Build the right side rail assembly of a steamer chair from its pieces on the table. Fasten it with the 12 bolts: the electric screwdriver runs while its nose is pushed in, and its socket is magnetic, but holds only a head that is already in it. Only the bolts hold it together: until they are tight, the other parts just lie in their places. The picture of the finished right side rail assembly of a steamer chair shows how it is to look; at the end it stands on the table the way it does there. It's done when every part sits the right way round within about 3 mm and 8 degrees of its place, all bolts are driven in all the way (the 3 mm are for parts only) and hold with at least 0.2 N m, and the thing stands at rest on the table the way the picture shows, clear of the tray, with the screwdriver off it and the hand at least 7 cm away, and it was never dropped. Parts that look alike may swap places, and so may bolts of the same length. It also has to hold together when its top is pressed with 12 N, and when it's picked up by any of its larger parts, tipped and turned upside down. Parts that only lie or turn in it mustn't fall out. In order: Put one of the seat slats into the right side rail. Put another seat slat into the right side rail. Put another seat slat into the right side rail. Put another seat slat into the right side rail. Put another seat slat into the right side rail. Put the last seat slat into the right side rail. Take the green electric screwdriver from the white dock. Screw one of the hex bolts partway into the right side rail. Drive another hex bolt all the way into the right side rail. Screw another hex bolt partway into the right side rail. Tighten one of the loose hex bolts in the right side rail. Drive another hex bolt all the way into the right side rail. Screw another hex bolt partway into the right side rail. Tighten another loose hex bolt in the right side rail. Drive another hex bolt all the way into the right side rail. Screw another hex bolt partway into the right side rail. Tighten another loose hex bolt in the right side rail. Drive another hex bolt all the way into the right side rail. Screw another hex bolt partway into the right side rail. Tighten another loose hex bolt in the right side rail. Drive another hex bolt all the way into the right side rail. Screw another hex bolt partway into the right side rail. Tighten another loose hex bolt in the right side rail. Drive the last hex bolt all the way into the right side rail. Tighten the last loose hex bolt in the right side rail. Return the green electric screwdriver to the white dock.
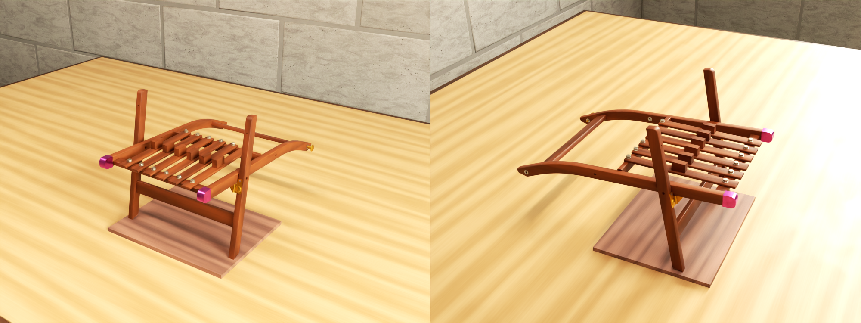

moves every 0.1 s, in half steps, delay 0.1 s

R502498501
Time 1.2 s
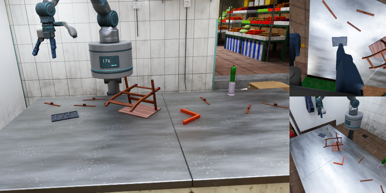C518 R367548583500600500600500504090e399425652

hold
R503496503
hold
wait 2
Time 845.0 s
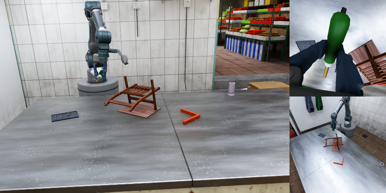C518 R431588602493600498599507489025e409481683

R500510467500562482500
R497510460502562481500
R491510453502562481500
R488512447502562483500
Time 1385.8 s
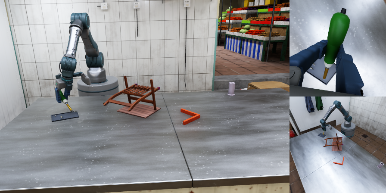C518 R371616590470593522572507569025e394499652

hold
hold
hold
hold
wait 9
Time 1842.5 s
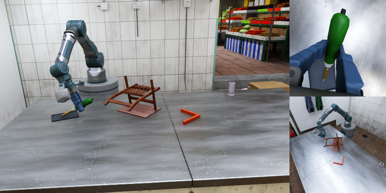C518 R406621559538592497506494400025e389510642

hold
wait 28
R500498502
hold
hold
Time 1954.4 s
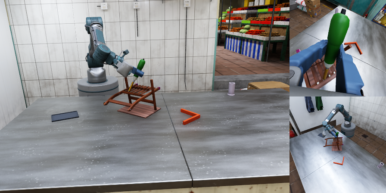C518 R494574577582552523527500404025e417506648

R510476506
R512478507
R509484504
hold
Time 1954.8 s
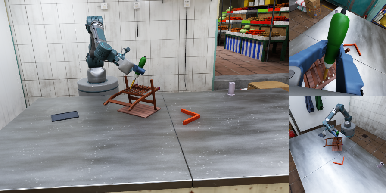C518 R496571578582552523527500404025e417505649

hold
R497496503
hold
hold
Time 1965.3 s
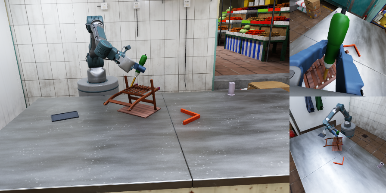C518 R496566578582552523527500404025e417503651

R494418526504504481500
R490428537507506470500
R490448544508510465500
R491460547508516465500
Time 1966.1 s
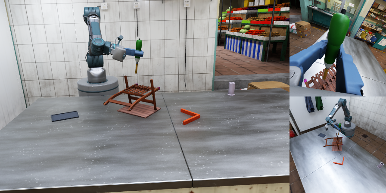C518 R495547593598516508508499400025e410488670

R498528537503524485500
R500548527500514492500
R501556514501506496500
R500554508
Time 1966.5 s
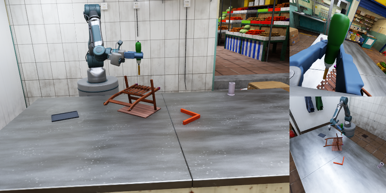C518 R495554600600507493493500400025e411487671

R497542505
R497530505
R497514503
R499502502500502500500
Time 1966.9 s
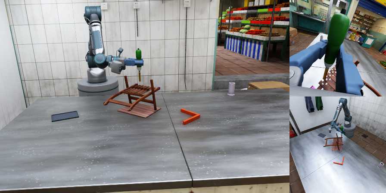C518 R495563600600506493493501400025e412490667

R499496502
hold
hold
hold
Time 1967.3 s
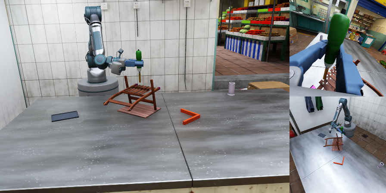C518 R495563600600506492492501400025e412489668

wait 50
R495500503
R490504502
R488508503
R490508502
R492508502
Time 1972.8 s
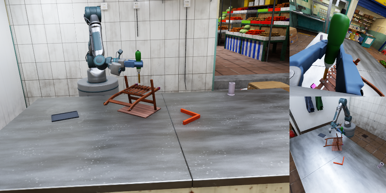C518 R494564601600506492492501400025e412490667

R494506501
hold
R497498503
hold
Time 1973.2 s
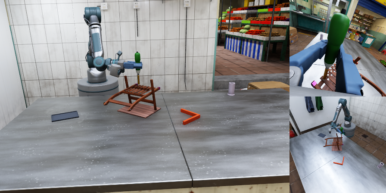C518 R493566601600506492492501400025e412491666

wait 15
R498500500
R498502500
hold
R499500502
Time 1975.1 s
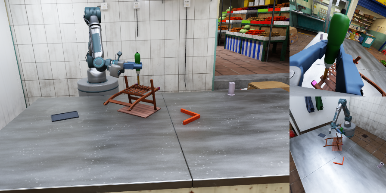C518 R493567600600506492492501400025e412491665

hold
R499500502
hold
R499502502
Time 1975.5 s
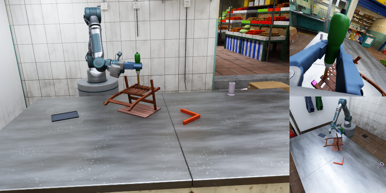C518 R493567601600506492492501400025e412491665

hold
R499502502
R499502502
R499504502
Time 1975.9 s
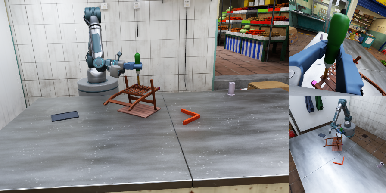C518 R493568600600506492492501400025e412491665

hold
hold
R499504502
hold
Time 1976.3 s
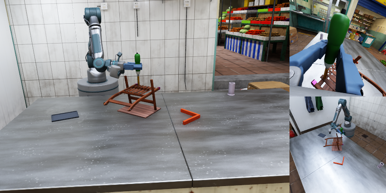C518 R493568600600506492492501400025e412491664

hold
R499502502
hold
hold
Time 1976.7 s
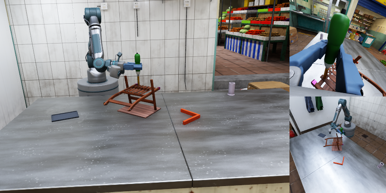C518 R493568600600506492492501400025e412492664

hold
R499504502
hold
hold
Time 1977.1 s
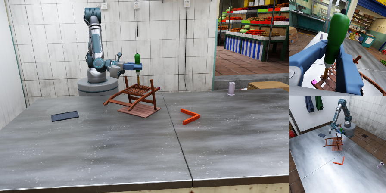C518 R493568600600506492492501400025e412492664

hold
hold
hold
R499504502
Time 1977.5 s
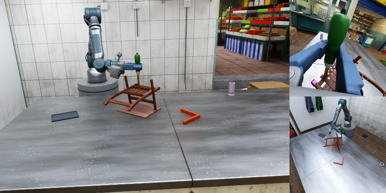C518 R493568600600506492492501400025e412492664

hold
hold
hold
hold
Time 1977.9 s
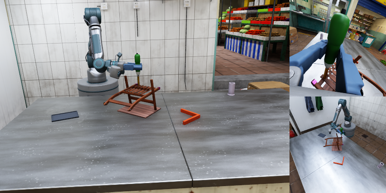C518 R493569600600506492492501400025e412492664

hold
hold
R499504502
hold
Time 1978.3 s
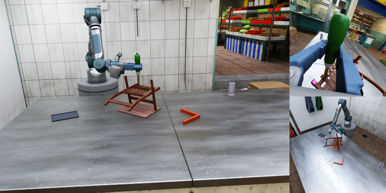C518 R493569600600506492492501400025e412492664

hold
hold
hold
hold
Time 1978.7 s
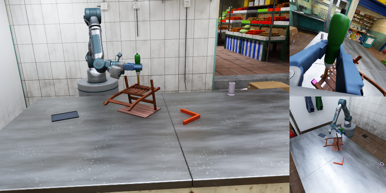C518 R493569600600506493493501400025e412492664

hold
R499504502
hold
hold
hold
R499504502
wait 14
R499500502
R499498502
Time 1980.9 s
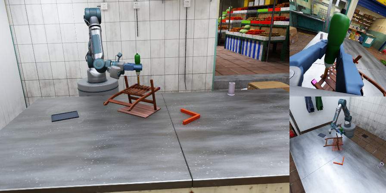C518 R493569600600506492492501400025e412492664

R499496502
R500498502499500504500
R509500502500500510500
R516504500500500518500
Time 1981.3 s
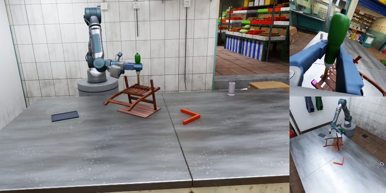C518 R494569600599509492492501400025e412491665

R523506501502500524500
R527508500501500529500
R529510501501500531500
R529512499501500531500
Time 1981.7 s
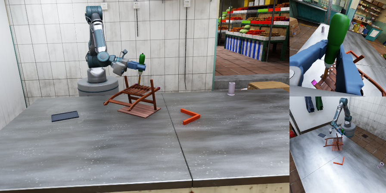C518 R499570600597525493493501400025e414489669

R529516499501500531500
R527516500501502529500
R522512499500502525500
R516508500500500518500
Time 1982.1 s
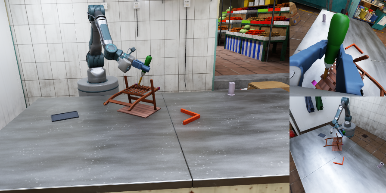C518 R505574600587548493492501400025e417487674

R510504500500500508500
R504498501499500502500
R500492502
R502486501
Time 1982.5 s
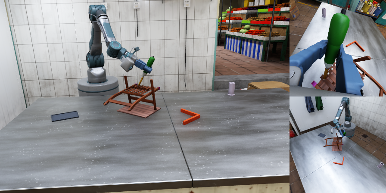C518 R507575599585553493492501400025e418487675

R507480503
R509478502
R513478501
R513480501
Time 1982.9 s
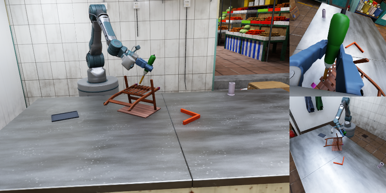C518 R508572599585553493492500400025e418486676

hold
hold
hold
hold
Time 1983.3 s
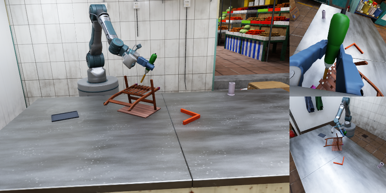C518 R510570599585552493492500400025e419486676

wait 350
R499486502498500499500
R498474500
R496470501495500497500
R496472501
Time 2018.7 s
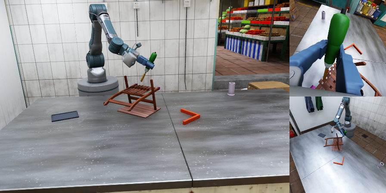C518 R510567599585552492492499400025e418485677

R499482502498500499500
hold
hold
hold
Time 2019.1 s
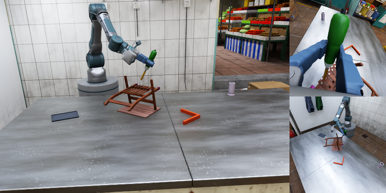C518 R510565599586551492492497400025e418485678

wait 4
B500504500
B500515500
B500531500
B501546500
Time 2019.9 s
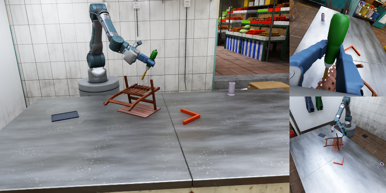C518 R515565599586551492492498400025e423485679

B501555499
B501559499
B500556500
B500548500
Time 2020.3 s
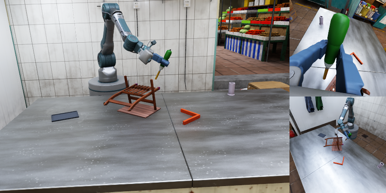C518 R539565600586551492492498400025e446485679

B500534500
B500518500
hold
hold
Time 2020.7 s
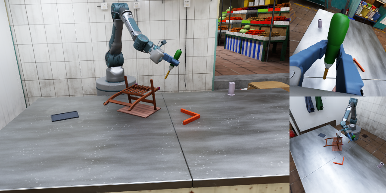C518 R547565600586551492492497400025e455485680

hold
hold
hold
hold
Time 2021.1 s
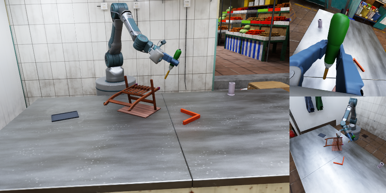C518 R547565600586551492492497400025e455485680

hold
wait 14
R503496503
R519496512499498496500
R540496521499496494500
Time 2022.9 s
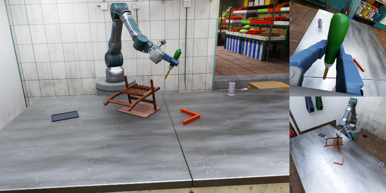C518 R548565600586551492492497400025e455485680

R565496530500494490500
R584496536499492488500
R596496541499492486500
R599496545499492486500
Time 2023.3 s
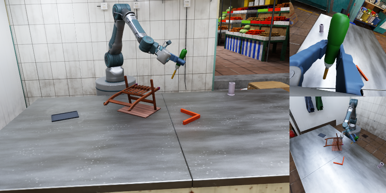C518 R563565606589545496496497400025e462488678

R599494545501492485500
R601494544501490485500
R601496544501490485500
R601498544501492485500
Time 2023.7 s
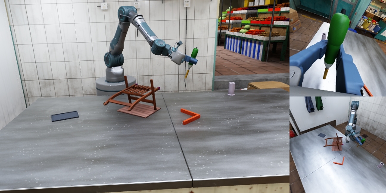C518 R584565615593537501502497400025e473493676

R600498542501492485500
R600498542500492484500
R602500542502490483500
R602502540503490485500
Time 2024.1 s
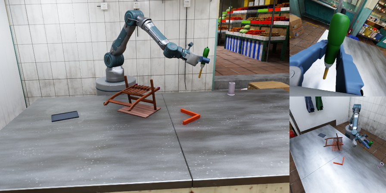C518 R602566622596529506507497400025e482498675

R601502538503492485500
R599502538503492485500
R599504538505492485500
R597506535505492486500
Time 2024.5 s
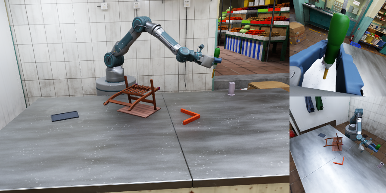C518 R626568630597518514515498401025e498513673

R587508531505492486500
R576508525503494487500
R562508520504494489500
R549508515502496491500
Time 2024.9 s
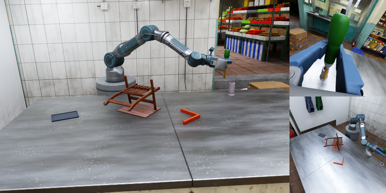C518 R644571636598509520520500402025e509528672

R536506512
R525504509501500498500
R511498504
hold
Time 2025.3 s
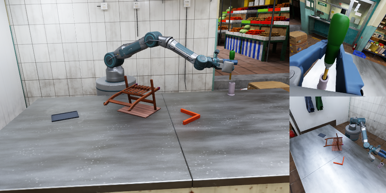C518 R651573638597506521521500402025e513534672

hold
hold
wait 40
R501496504
R512500506
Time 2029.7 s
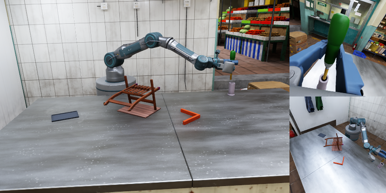C518 R651573637598506521521500402025e513535672

R520506508
R518522506
R507534504
R499542502
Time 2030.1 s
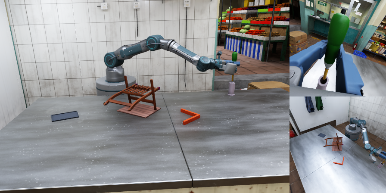C518 R655578638598506521521500402025e516540671

R497544503
R497546503500498500500
R497546503
R496542501
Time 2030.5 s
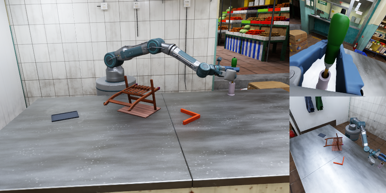C518 R655588638597506522522500403025e517546670

R497540503
R497532503
R497524503
R497508503
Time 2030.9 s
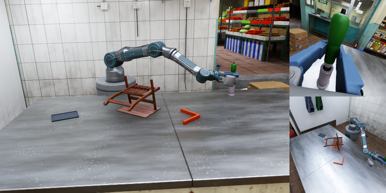C518 R655595638597506522522500402025e518551669

hold
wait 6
R499498502
R499500502
R499504502
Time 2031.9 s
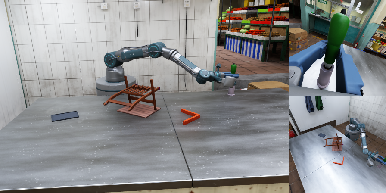C518 R655596638597506522522500402025e518552669

R497502503
R497502503
R497500503
R497502503
